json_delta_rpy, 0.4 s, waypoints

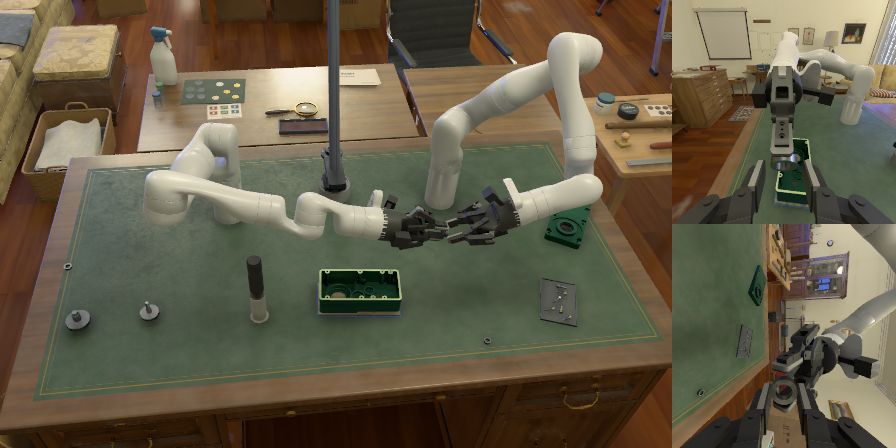R 468 180 294, 0 97 -25, 1 25 97, 27. L 466 227 289, 1 -94 -34, -100 0 0, 39. Camera 1457 -208 1349, -70 10 -71, 12 99 2

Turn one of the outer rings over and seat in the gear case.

{"right": {"position": {"x": -2.9, "y": -42.2, "z": 33.3}, "rotation": {"roll": -5.6, "pitch": 0.0, "yaw": 0.3}, "grip": 0.26}, "left": {"position": {"x": -3.2, "y": 44.2, "z": -8.8}, "rotation": {"roll": 1.1, "pitch": -0.2, "yaw": 0.0}}}
